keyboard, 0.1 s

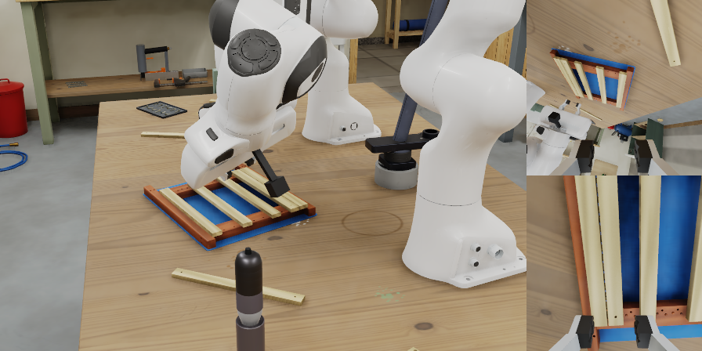R -49 534 1364, 9 98 -17, -87 -1 -50, 36. L -48 402 969, -12 80 59, -80 28 -54, 36. Camera 625, -1 40 92, 100 2 0

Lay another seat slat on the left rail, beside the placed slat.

R> a9 r16 w13 k5 e1 l2 L> d3 f9 s2 k3 e7 j4
